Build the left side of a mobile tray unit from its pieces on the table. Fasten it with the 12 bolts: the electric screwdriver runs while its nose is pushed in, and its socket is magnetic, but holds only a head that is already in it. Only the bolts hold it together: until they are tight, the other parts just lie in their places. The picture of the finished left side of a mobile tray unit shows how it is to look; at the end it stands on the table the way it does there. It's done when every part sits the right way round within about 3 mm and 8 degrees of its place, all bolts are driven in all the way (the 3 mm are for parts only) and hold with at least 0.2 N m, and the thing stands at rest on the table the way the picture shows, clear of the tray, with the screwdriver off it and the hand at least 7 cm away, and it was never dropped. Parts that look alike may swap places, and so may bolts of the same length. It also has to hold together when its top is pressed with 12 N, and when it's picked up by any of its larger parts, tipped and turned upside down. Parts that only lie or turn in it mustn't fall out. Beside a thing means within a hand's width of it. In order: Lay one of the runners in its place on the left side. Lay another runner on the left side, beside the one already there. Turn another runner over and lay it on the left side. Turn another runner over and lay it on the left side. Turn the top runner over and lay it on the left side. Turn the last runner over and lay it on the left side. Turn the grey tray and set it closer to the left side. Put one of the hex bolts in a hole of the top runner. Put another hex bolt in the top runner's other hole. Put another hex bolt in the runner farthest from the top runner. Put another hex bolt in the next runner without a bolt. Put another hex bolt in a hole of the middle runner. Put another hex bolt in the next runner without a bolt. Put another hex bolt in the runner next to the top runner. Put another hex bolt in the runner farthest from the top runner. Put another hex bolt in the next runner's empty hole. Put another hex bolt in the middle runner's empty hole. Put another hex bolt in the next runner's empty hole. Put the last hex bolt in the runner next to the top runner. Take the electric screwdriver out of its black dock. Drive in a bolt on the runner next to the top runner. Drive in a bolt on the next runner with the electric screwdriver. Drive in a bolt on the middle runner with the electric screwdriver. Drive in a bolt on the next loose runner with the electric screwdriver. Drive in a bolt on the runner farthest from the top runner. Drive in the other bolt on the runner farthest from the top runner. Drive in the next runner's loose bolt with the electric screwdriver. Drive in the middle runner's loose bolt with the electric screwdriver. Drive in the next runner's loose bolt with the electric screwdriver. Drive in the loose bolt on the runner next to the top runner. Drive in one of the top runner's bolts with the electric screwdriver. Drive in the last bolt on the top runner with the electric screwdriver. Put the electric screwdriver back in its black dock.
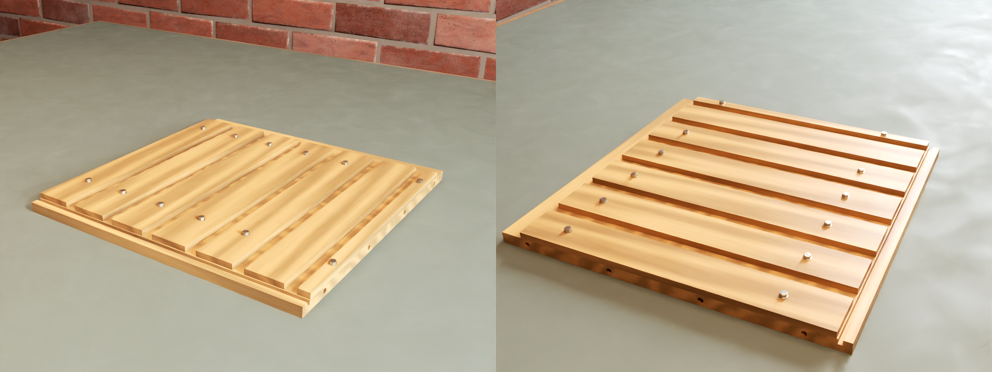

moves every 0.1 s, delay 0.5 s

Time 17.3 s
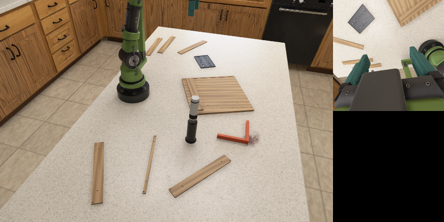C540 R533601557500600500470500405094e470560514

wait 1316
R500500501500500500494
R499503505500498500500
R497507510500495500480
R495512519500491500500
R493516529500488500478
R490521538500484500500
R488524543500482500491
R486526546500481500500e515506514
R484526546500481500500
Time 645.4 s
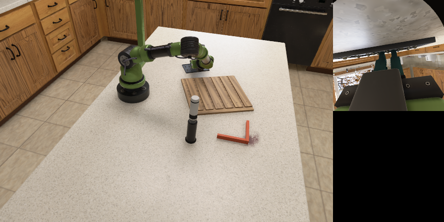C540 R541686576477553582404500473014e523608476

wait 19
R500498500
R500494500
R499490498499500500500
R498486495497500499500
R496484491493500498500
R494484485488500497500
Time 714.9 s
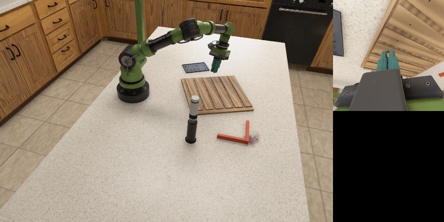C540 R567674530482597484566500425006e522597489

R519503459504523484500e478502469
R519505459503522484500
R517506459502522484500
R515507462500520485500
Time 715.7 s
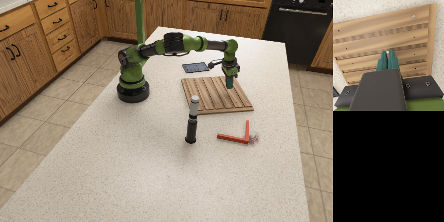C540 R582676495524597501505500400006e504597458

R500508497500502499500
R500504499
hold
hold
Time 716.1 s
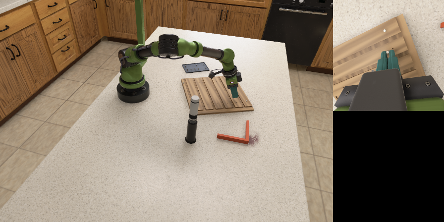C540 R586680484537593494485500401006e501598454

R500500500
hold
hold
hold
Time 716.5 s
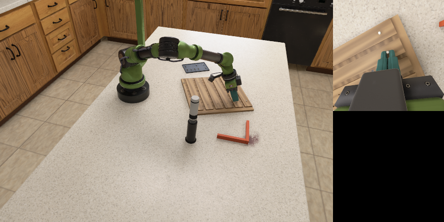C540 R587682483538592493483500401006e501599454

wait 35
R500501499
R500503499501500499500
R499504499
R499503499
R500503500
R500503500
R500502500
R500501500
hold
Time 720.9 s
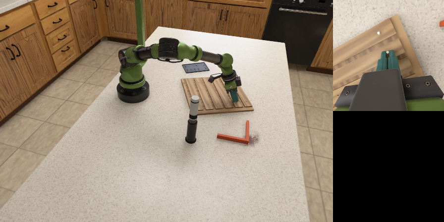C540 R586683483539592494483501401006e501599453

hold
hold
hold
hold
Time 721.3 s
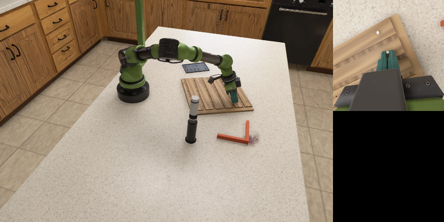C540 R586684483539592494483501401006e501600453

hold
hold
hold
hold
hold
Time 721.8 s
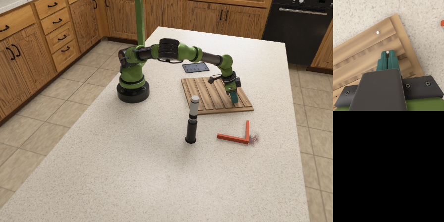C540 R586684483538592494483501401006e501600453

hold
hold
hold
hold
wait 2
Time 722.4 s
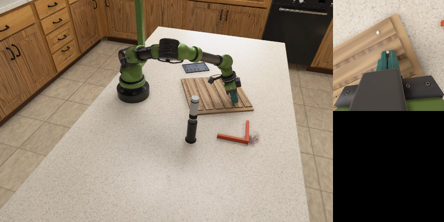C540 R586684483539592494483501401006e501600453

hold
hold
hold
hold
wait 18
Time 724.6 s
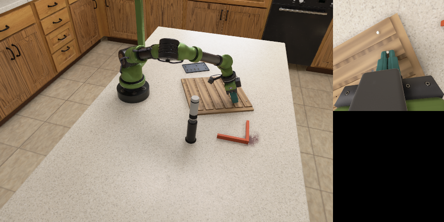C540 R586684483539592494483501401006e501600453

hold
hold
hold
hold
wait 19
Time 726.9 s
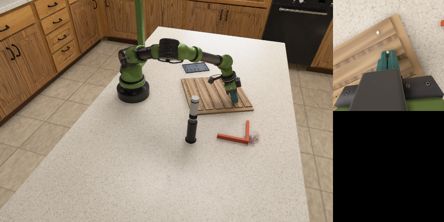C540 R586684483538592494483501401006e501600453

hold
hold
hold
hold
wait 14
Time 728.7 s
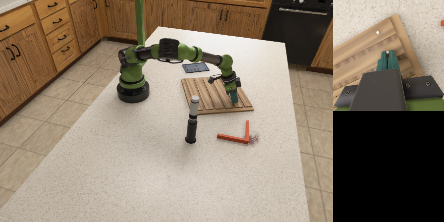C540 R586684483538592494483501401006e501600453

hold
hold
hold
hold
hold
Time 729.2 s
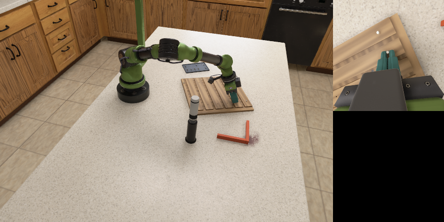C540 R586684483538592494483501401006e501600453

hold
hold
hold
hold
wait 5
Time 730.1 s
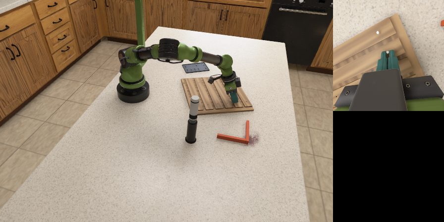C540 R586684483538592494483501401006e501600453

hold
hold
hold
R500500500500500500514
R500500500500500500508
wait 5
R500498500
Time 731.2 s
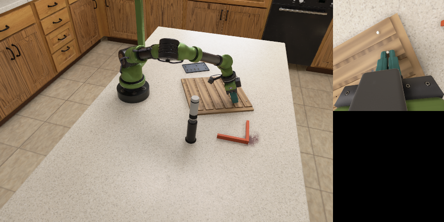C540 R586684483538592494483501401020e501600453

R500494500
R498490503500498502500
R496488508500495504500
R492486516501491507500
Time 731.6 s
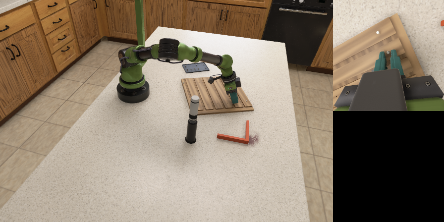C540 R586684483539592494483501401014e501600453

R489486524501486510500
R485489530500482513500
R483492536499480516500e516500515
R482495537498478517500
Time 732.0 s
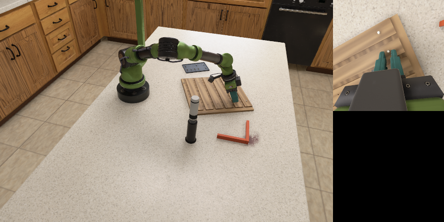C540 R586681484537593495485501401014e501598454

R481497537497478517500
R481497537495478516500
R481497536494478516500
R482498535493478515500
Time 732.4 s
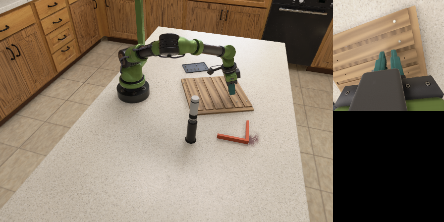C540 R580676495522598502507500400014e504596458

R482499535491478515500
R482499535490477514500e520503543
R482499534489477513500
R483501533488478512500
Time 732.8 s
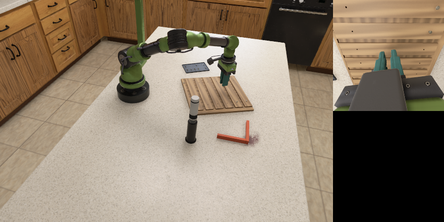C540 R572675511497600499538500408014e513596471

R485501533487478511500
R486502533487478510500
R487502534486478509500
R487504534485478507500
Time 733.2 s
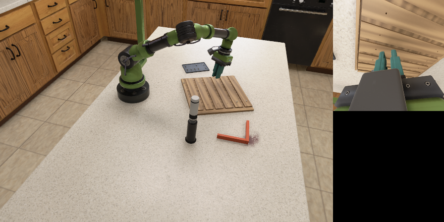C540 R564674525479596481567500425014e522596489

R487505533484478506500
R487506532484478505500
R488505533484478503500
R489507532484479502500
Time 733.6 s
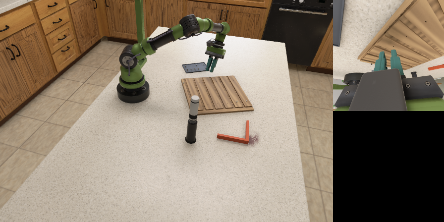C540 R558674539475586456587500451014e525599513

R491509530485481501500e483520545
R493511524489485500500
R495512517492489500500
R498510510495493500500
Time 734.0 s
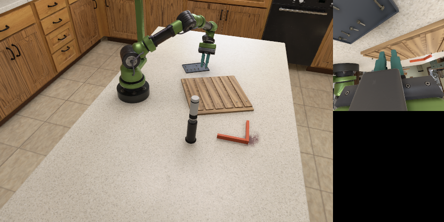C540 R552676554487570430598500481014e520604537

R500507504
R501504501
R500502500
hold
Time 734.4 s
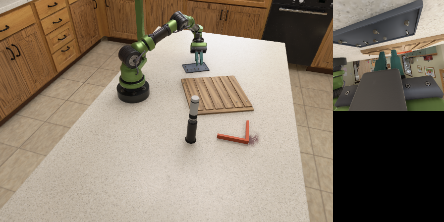C540 R549680565505555417600500506014e514612553

hold
hold
hold
hold
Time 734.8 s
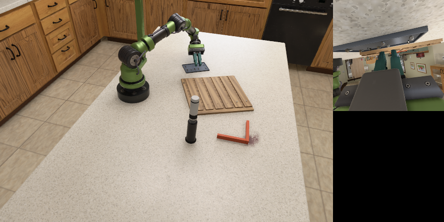C540 R548683567509553416599500511014e513614555

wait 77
R500501500
R501502499
R502504498
R502506497
R501507497
R501505498
hold
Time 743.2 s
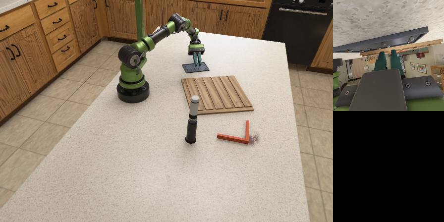C540 R548683567509553416599500511014e513615555

R500501500
R500501500500501500486
hold
R500500500500500500500
